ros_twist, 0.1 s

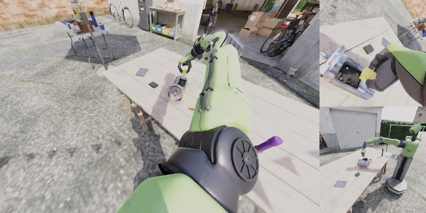R 436 -698 238, -7 -16 -99, 95 28 -11, 22, tips 15 28 124, 24 65 125, 6 66 125, -10 42 56. Base. Head -48 50. Camera 105 -57 669, 43 -48 -77, -74 -67 0

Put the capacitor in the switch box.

twist: {linear: {x: 0.015, y: 0.008, z: -0.002}, angular: {x: 0.00, y: 0.00, z: 0.00}}
gripper: {position: 0.007}
thumb: {thumb_x: 0.000, thumb_y: 0.000, thumb_z: 0.000}
index: {index_x: 0.000, index_y: 0.000, index_z: 0.000}
middle: {middle_x: 0.000, middle_y: 0.000, middle_z: 0.000}
ring: {ring_x: 0.000, ring_y: 0.000, ring_z: 0.000}
cmd_vel: {linear: {x: 0.003, y: 0.000}, angular: {z: -0.01}}
head: {pan: 0.00, tilt: 0.00}
